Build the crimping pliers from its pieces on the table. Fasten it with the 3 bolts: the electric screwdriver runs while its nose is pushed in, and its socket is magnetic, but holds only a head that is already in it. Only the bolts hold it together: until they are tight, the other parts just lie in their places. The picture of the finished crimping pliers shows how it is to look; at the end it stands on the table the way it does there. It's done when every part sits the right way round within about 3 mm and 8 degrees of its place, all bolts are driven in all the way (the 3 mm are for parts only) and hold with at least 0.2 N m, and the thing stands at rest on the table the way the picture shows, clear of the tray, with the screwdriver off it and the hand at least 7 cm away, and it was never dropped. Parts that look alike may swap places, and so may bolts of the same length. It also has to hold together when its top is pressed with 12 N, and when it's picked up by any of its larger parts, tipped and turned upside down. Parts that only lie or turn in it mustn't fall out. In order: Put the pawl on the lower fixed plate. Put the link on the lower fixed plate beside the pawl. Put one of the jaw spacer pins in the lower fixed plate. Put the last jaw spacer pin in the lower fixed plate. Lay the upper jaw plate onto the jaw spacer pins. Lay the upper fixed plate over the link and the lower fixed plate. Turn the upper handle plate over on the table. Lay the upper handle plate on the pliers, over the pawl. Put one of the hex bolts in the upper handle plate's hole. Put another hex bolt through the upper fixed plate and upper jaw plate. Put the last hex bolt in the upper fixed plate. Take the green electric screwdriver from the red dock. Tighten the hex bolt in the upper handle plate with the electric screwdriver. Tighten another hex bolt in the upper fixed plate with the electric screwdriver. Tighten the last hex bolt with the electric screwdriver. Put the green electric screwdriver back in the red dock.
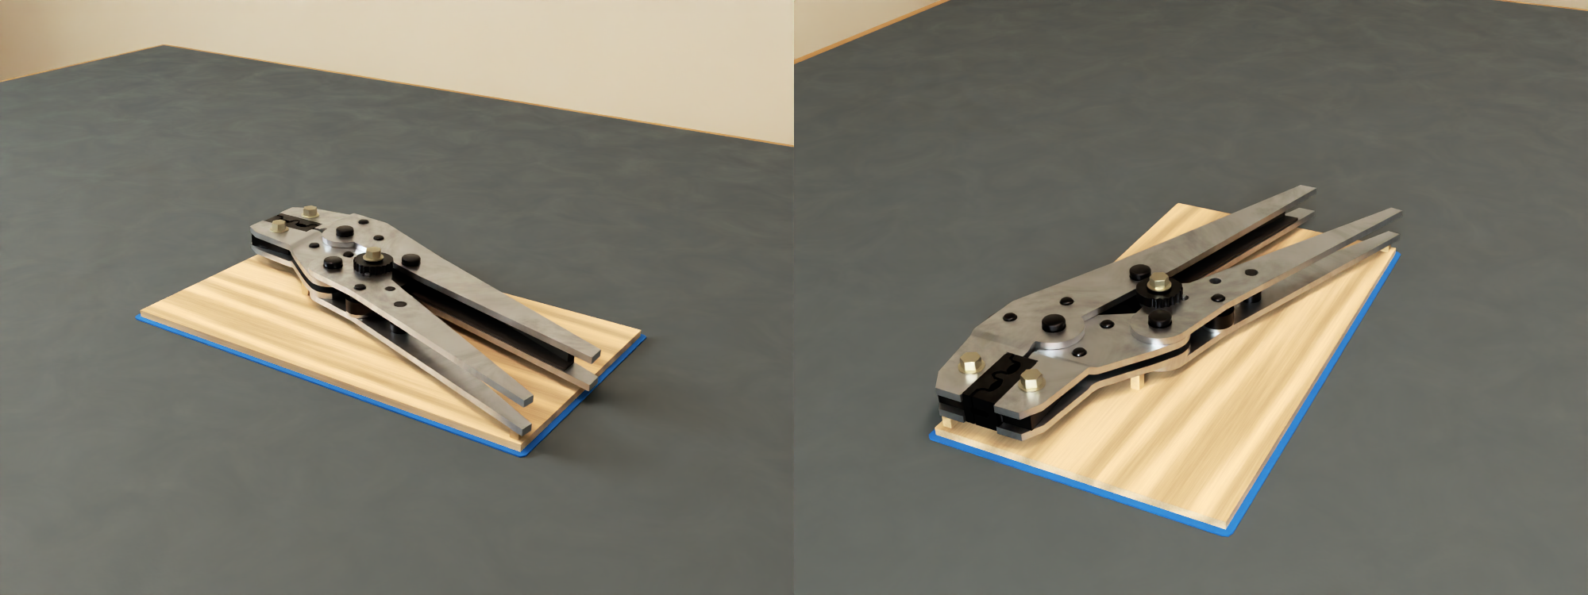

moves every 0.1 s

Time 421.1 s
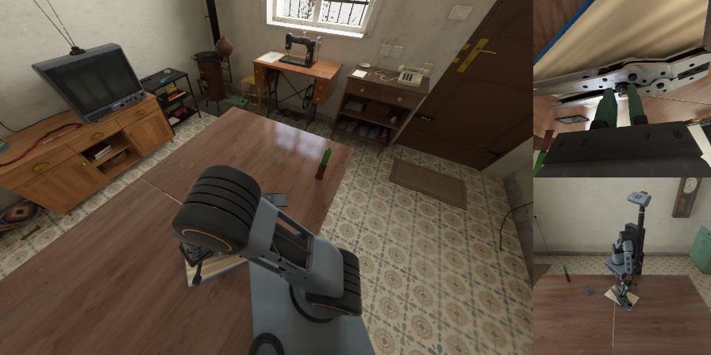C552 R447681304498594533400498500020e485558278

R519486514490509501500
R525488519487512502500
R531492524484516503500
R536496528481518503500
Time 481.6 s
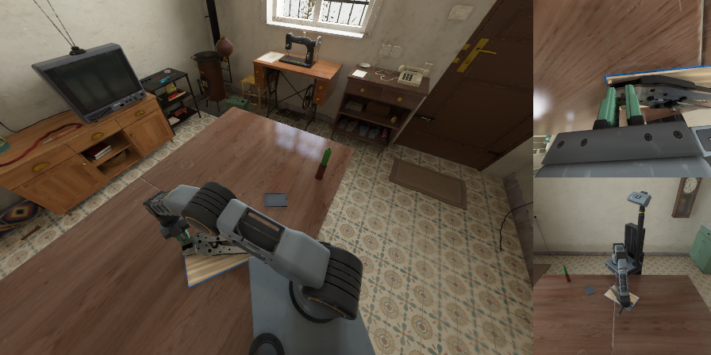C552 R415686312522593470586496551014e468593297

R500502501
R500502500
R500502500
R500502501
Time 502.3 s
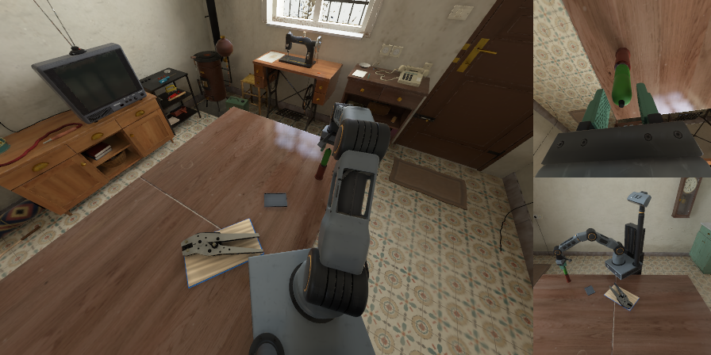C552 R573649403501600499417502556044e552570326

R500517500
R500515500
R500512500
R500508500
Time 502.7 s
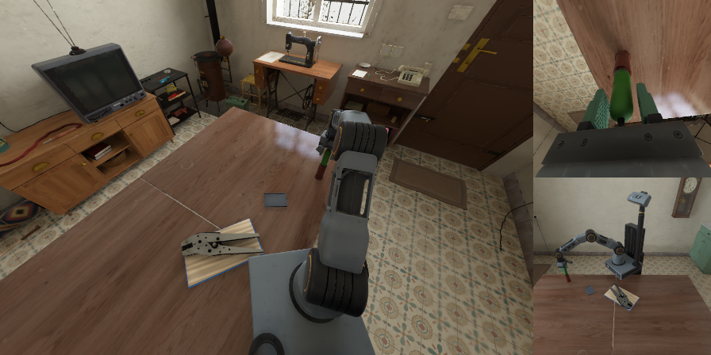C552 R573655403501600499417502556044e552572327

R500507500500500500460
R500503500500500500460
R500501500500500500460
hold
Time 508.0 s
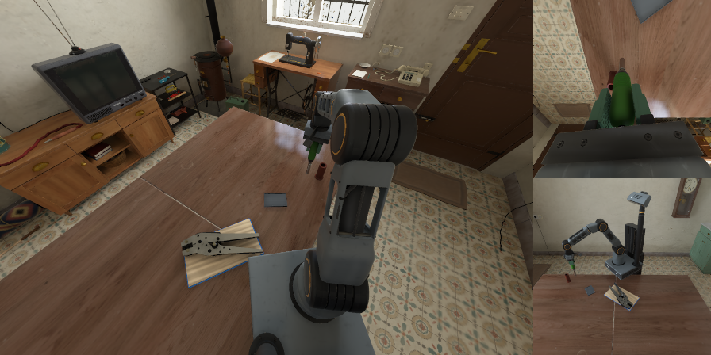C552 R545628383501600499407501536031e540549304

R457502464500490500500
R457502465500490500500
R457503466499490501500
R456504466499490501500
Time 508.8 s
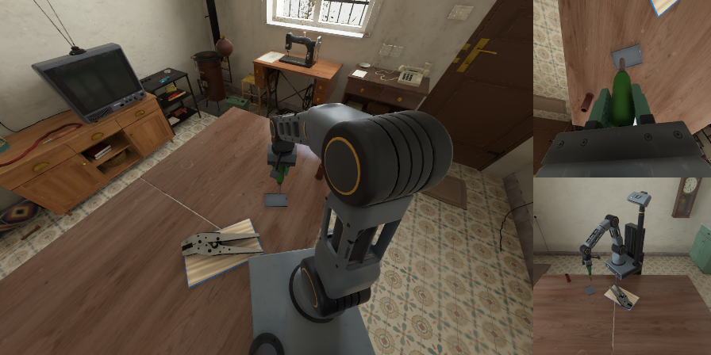C552 R510630355501600500400501508031e531540283

R457503467499490500500
R455504467500490500500
R456504468500490501500
R457502469499490501500
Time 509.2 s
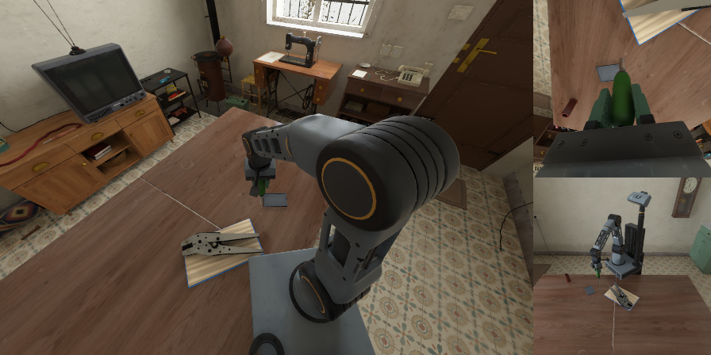C552 R494632343501600500400501495031e529539277

R458501470499490500500
R457502468500490500500
R456501466500490501500
R455500466500490501500
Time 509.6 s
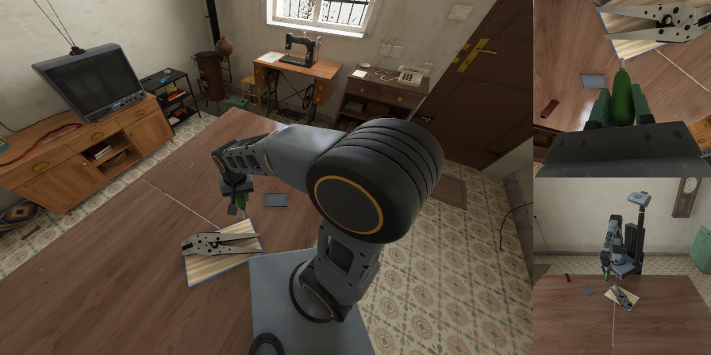C552 R474632328501600501402501478031e526539275

R455500468499490501500
R457500469499490500500
R460501470499490500500
R462503471500491501500
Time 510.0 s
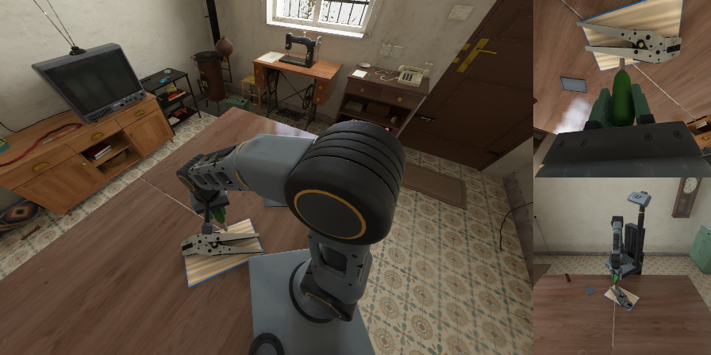C552 R456633315501600500407501464031e520540275

R466507475500492501500
R473510480500494500500
R481512487499496500500
R489513492500497501500
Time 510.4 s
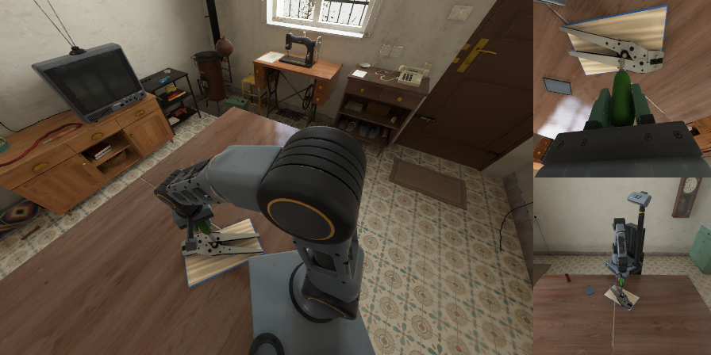C552 R446638308501600500410501457031e512542276

R495512496
R499511498
R500508499
R500506500
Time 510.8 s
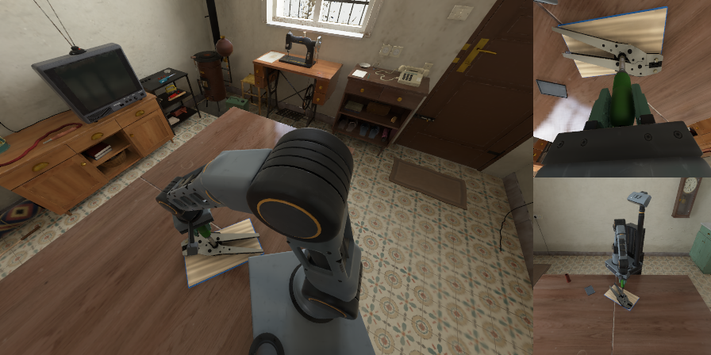C552 R446642306500600501410501456031e509543276

hold
R500500500
hold
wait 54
R501502501499500500500
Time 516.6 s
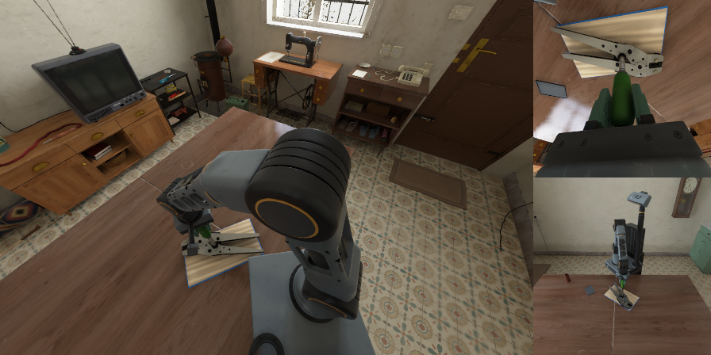C552 R446643306500600501410501456031e509543277

R501504502
R501506502
R501506501
R500506500
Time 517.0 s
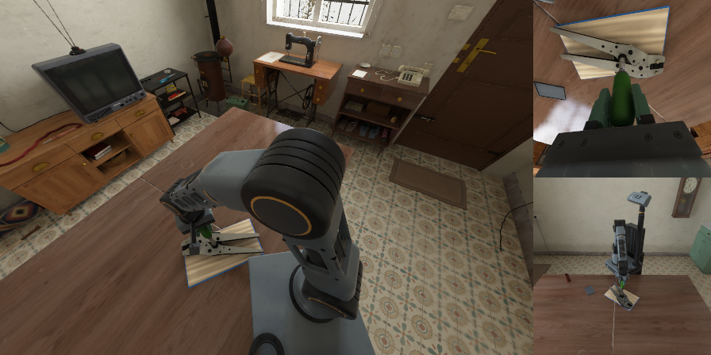C552 R446645307500600500410500456031e508544278

R500506500
R500506500
hold
R501504499500500500500
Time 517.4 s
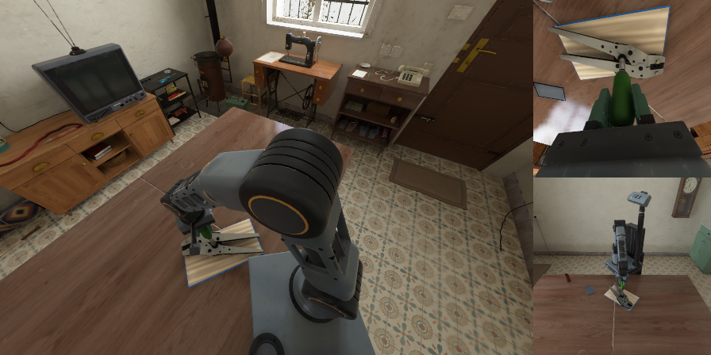C552 R446646307500600500410500456031e507544278

hold
R500505499
R500505500
R500505500
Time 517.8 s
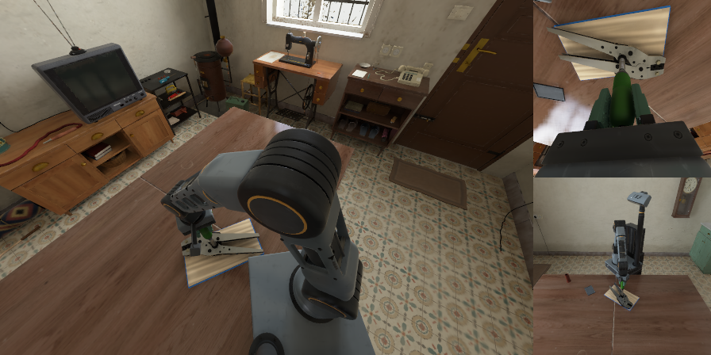C552 R446647307500600500410500456031e507544278

R500503500
R500504500
R500504500
R500504500
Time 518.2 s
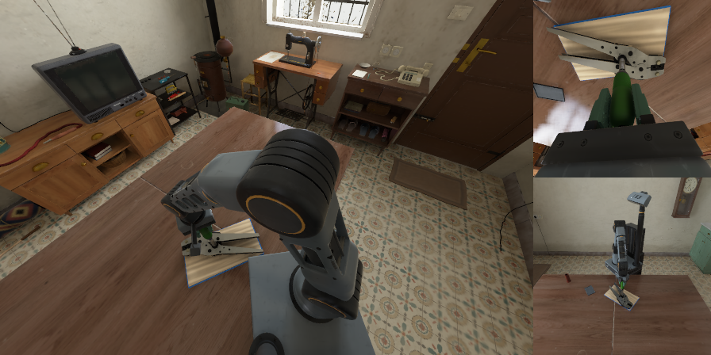C552 R446647307500600500410500456031e506545278

R501504500
R500505500
hold
R500504499
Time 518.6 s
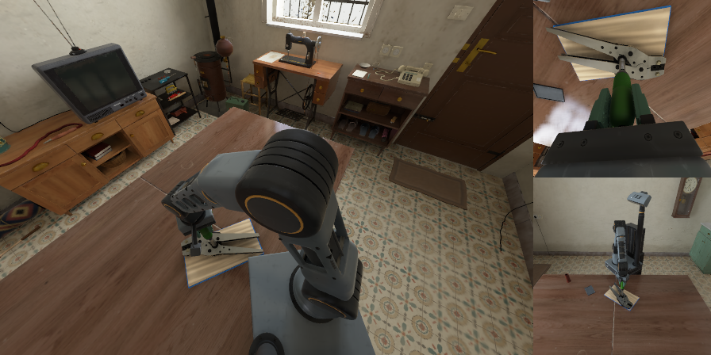C552 R446648307500600500410500456031e506545278

hold
R500505500
R500505500
hold
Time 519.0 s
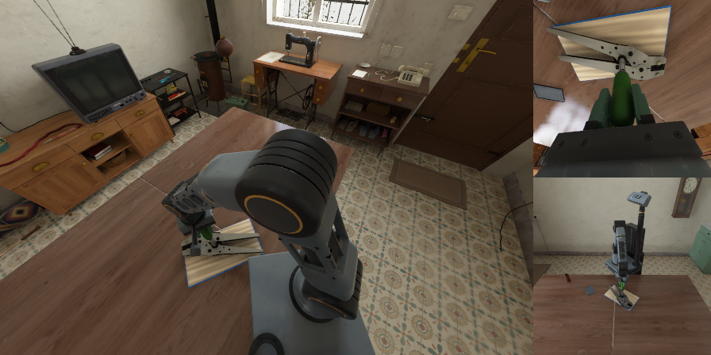C552 R446648307500600500410500456031e506545278

hold
hold
R500505500
hold
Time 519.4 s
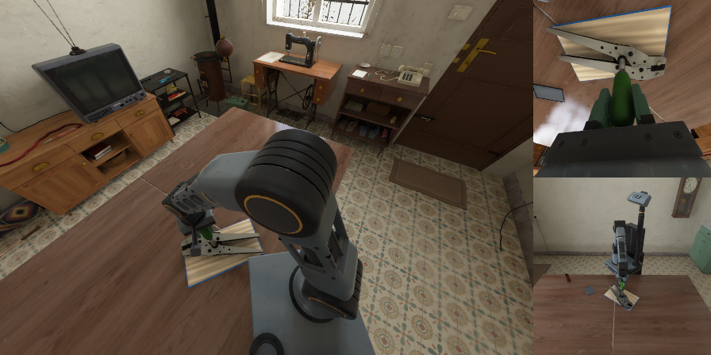C552 R446648307500600500410500456031e506545278

hold
R500505500
hold
hold
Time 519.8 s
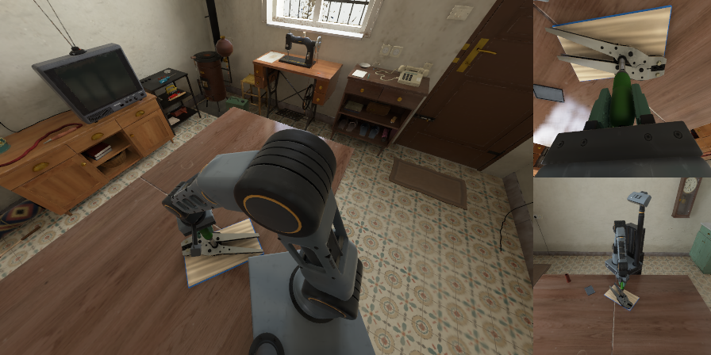C552 R446649307500600500410500456031e506545279

R500505499
hold
R500505500
R500505500
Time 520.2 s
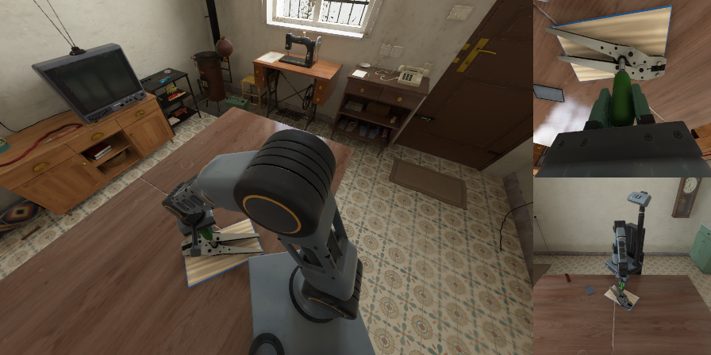C552 R446649307500600500410500456031e505545279

hold
hold
R501505499
hold
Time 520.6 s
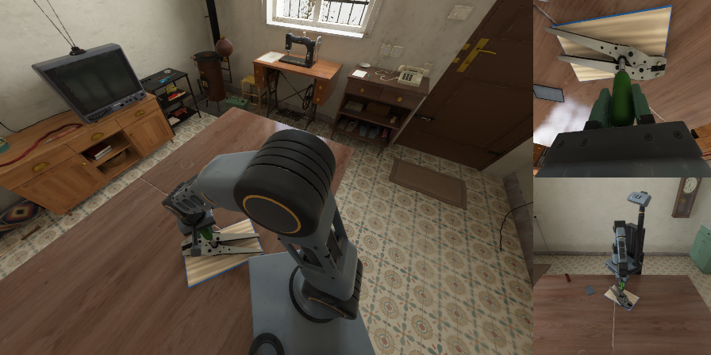C552 R446649307500600500410500456031e505545279

hold
R500505500
hold
hold
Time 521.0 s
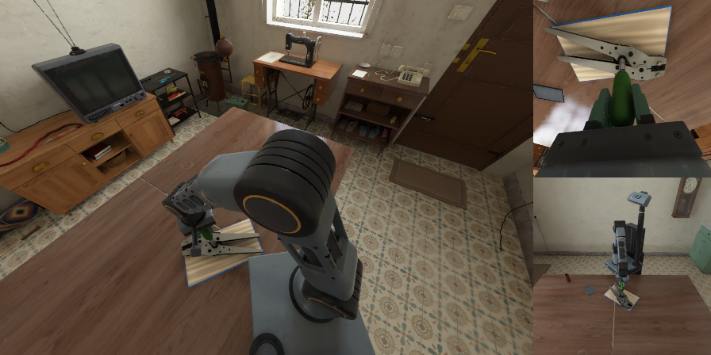C552 R446649307500600500410500456031e505545279

hold
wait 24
R500504499
R500502499
R500499499
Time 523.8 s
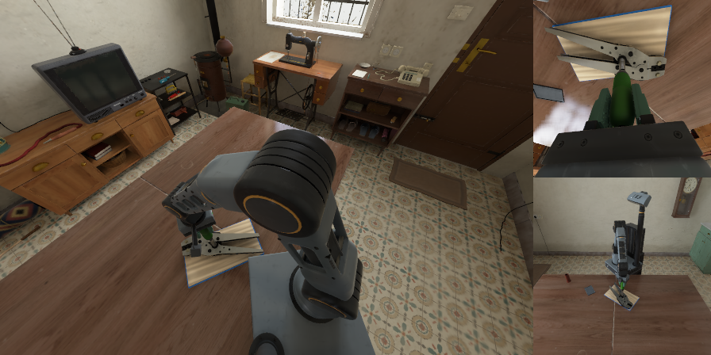C552 R446648307500600500410500456031e506545278

R501496499
R500492500
R498487500
R491483501
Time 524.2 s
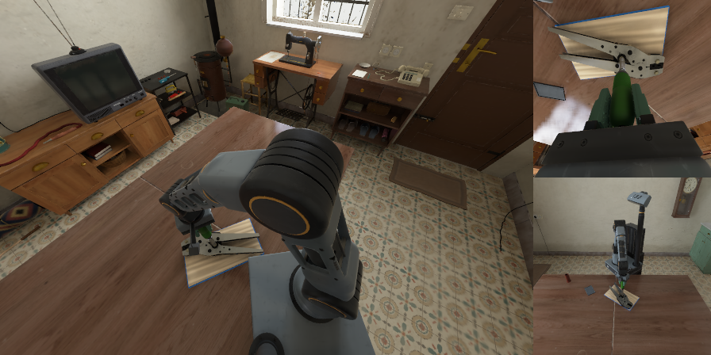C552 R445645307500600500410500456031e507544278

R484487502
R475493504
R469497505
R465499505
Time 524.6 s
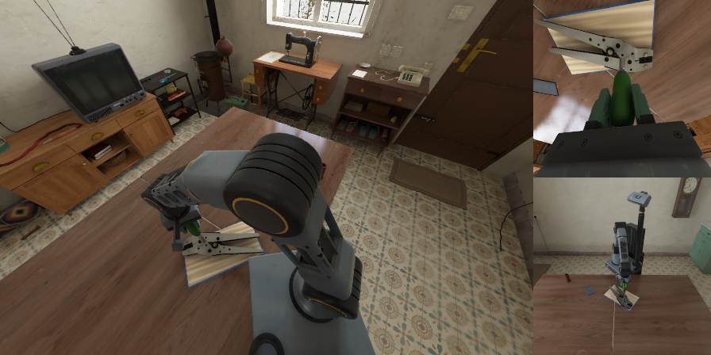C552 R434642309501600500410500456031e502547279

R464499505
R464500504500500501500
R466500504
R472502503
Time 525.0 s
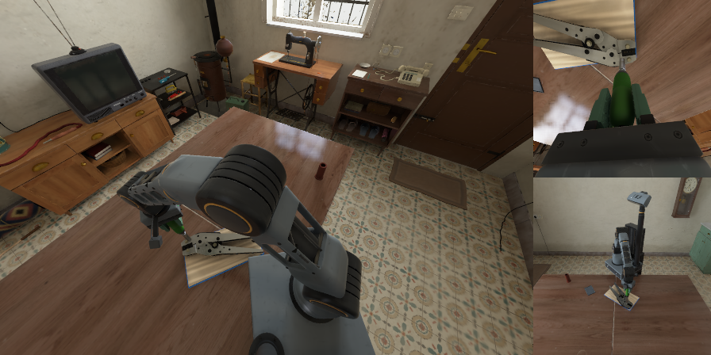C552 R420642311500600500410500456031e492553282

R480505502
R490506501
R496505501
hold
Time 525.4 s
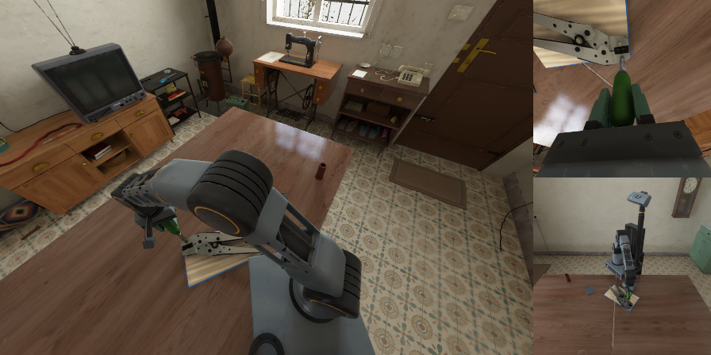C552 R416645311500600500410500456031e488557283

R500501500
hold
hold
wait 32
R501502499
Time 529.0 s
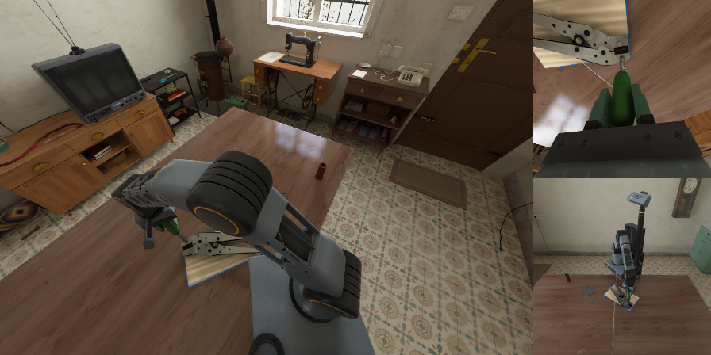C552 R416645311500600500410500456031e487557283

R501505498
R501507498
R501506499
R500506500
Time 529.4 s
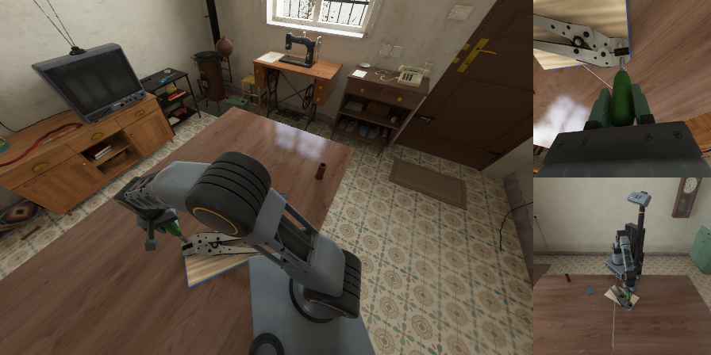C552 R416647311500600500410500456031e487558283

R500507500
R500506500
hold
R500505499
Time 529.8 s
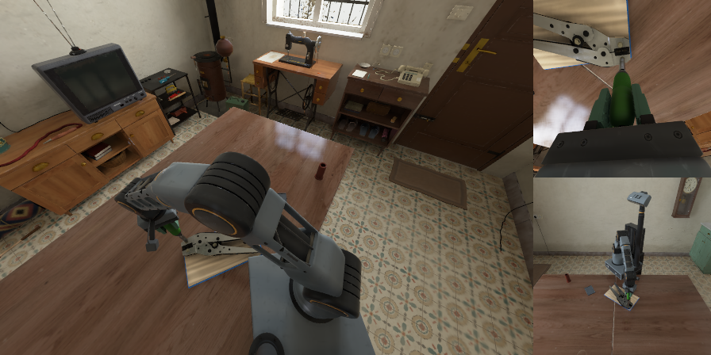C552 R416648311500600501410500456031e486558283

R499506499
R499506500499500500500
R501506500
hold
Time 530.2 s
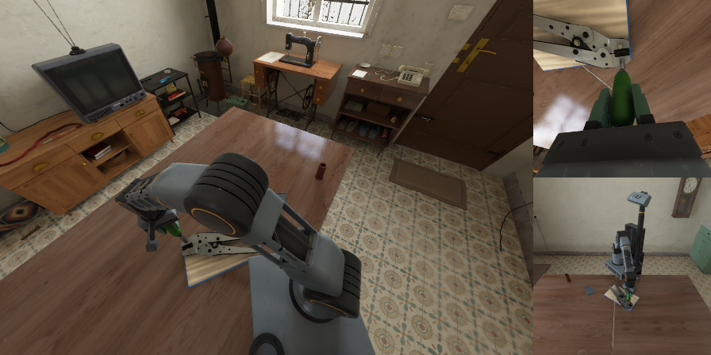C552 R416649311500600500410500456031e486558283

R501504500
R500505500
R500505500
R500505500
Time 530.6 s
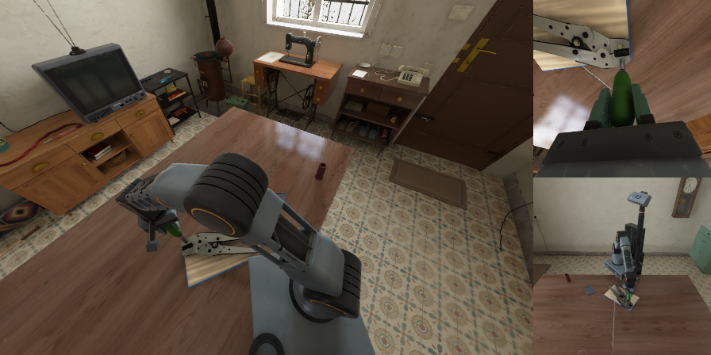C552 R416650311500600500410500456031e486559283

hold
R500505500
R501506500
hold
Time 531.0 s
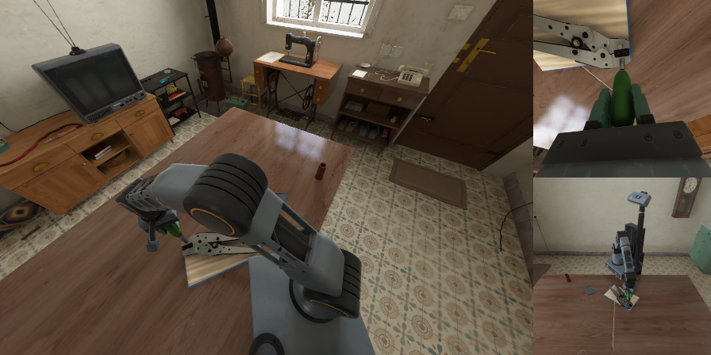C552 R416650311500600500410500456031e485559283

hold
R500506500
hold
hold
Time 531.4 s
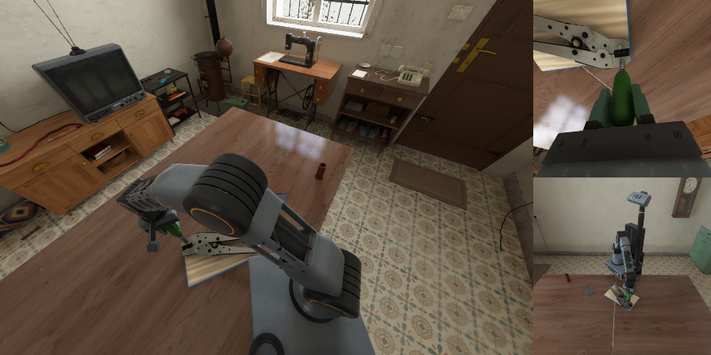C552 R416650311500600500410500456031e485559284

hold
R500506500
hold
R501506500
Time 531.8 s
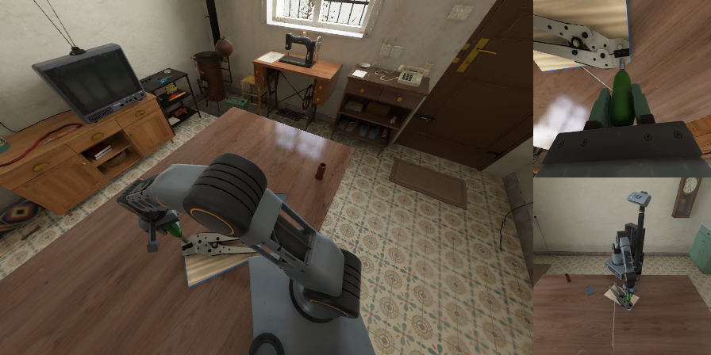C552 R415651311500600500410500456031e485559284

hold
R501506500
R500506500
hold
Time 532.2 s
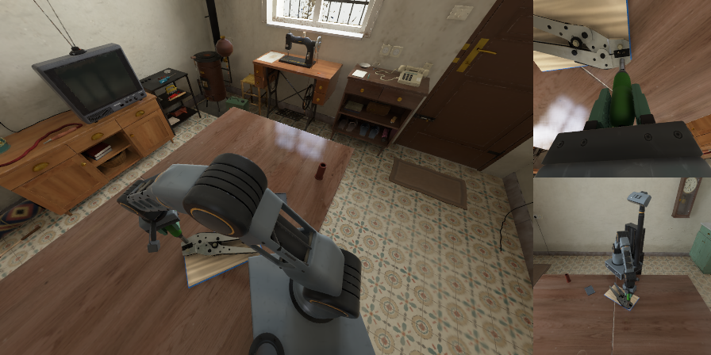C552 R416651311500600500410500456031e485559284

R500506499
hold
R500506500
R501506500
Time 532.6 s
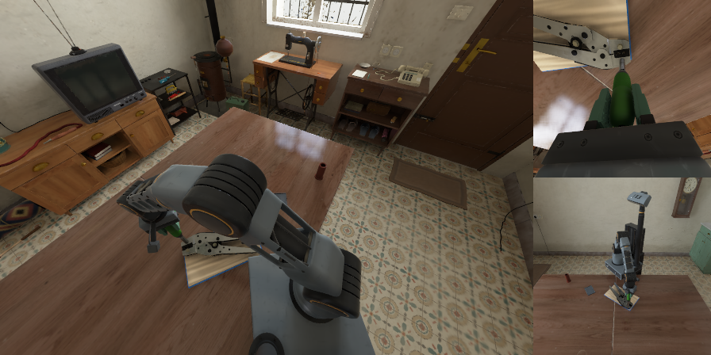C552 R415651311500600500410500456031e485559284

R501506500
hold
R500507500499500500500
hold
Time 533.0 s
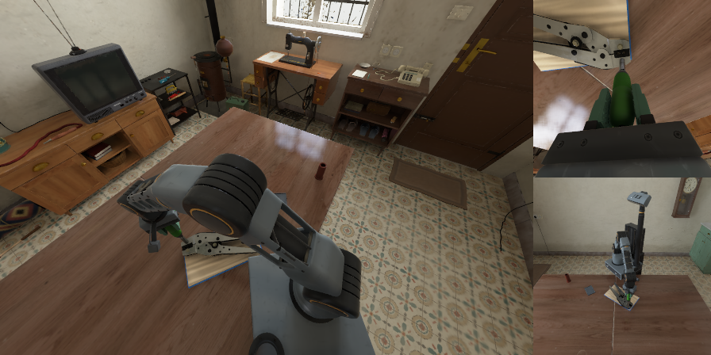C552 R416651311500600500410500456031e485559284

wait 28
R500506499
R500504499
R500501499
R500497500
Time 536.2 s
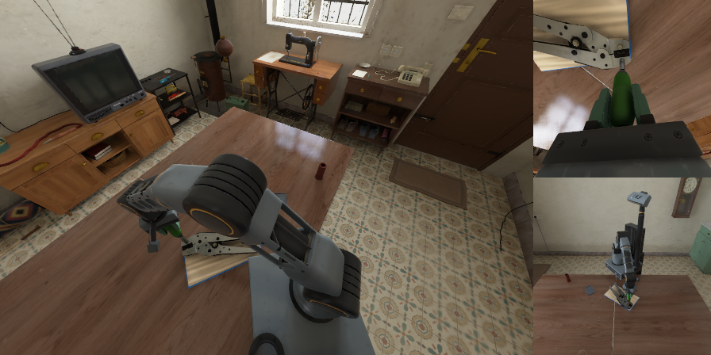C552 R416651311500600500410500456031e485559283

R501493499
R501488499
R503482493
R506482486
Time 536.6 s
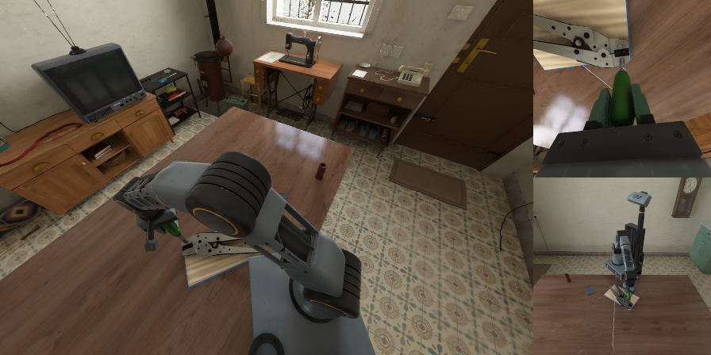C552 R416646309500600499410500456031e487557282

R507489482
R507496482
R506501486
R504504492
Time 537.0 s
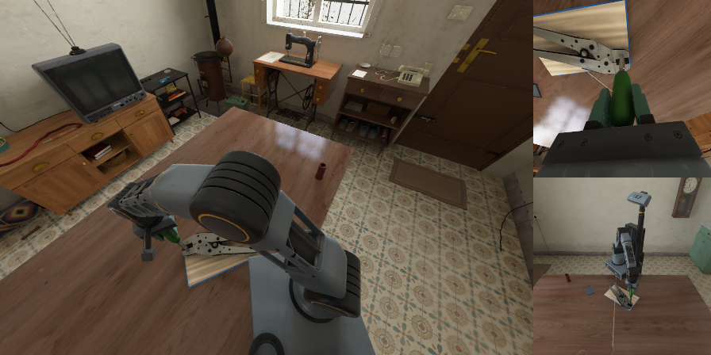C552 R419644303500600499410500456031e491554279

R502503497
R501501499
hold
hold
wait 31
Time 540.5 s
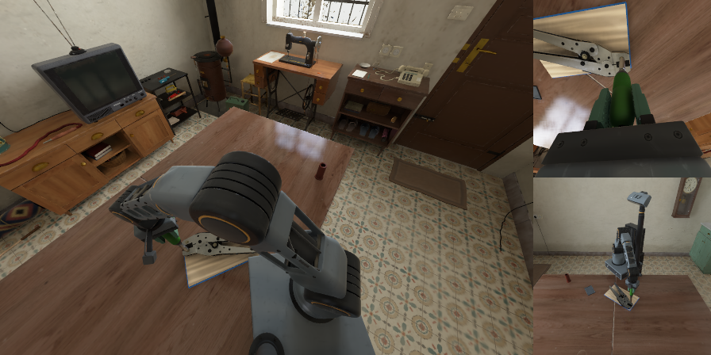C552 R419645302500600499410500456031e491553279

R501502500
R501505500
R501507500
R500506500
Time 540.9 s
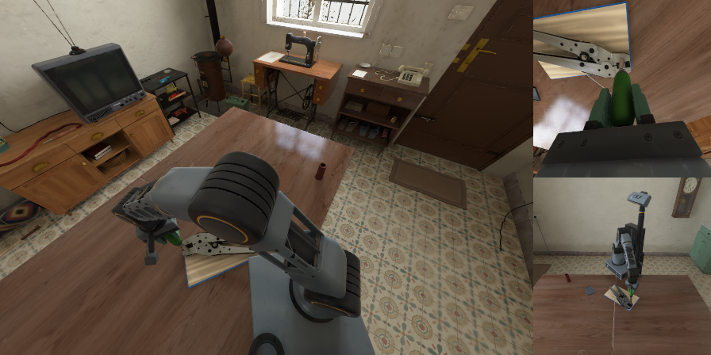C552 R420647302500600499410500456031e490554279

R500506500
R500507500
R500506500500500499500
hold
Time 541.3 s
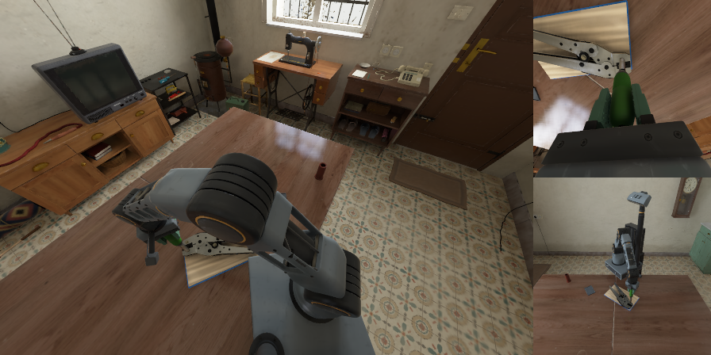C552 R419648302501600500410500456031e489555279

R501505500500500500500
R501506500
hold
hold
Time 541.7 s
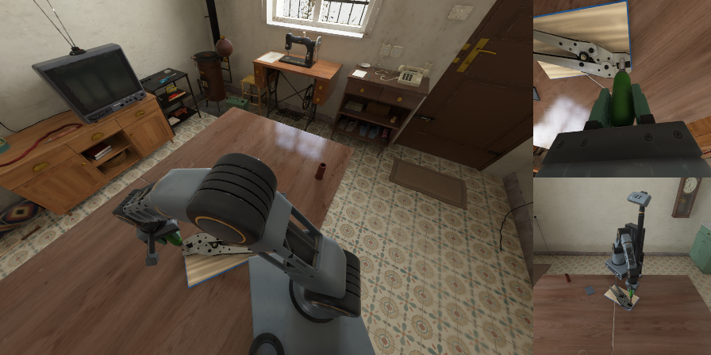C552 R419649302500600500410500456030e489555279

R500506500
R500504500
hold
R501505500
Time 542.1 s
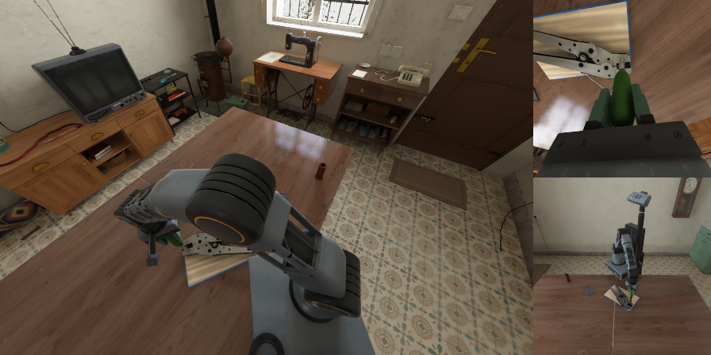C552 R419649302500600500410500456031e489555279

R500505500
R500505500
R500505500
hold
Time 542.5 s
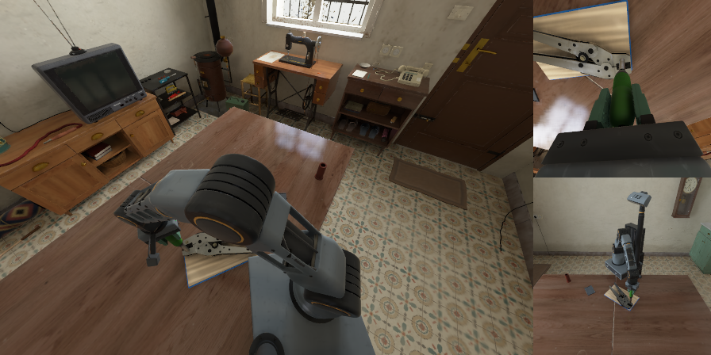C552 R419650302501600500410500456031e488555279

R501506500
hold
hold
R500505500
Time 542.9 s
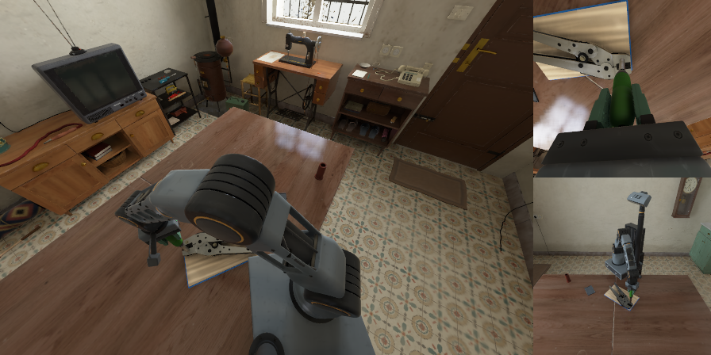C552 R419650302500600500410500456031e488555279

R500506499
hold
hold
hold
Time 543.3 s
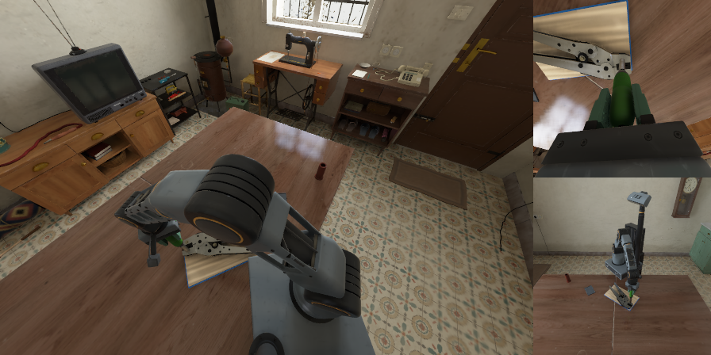C552 R419651302500600500410501456031e488555279

R500506500
hold
hold
R501506500
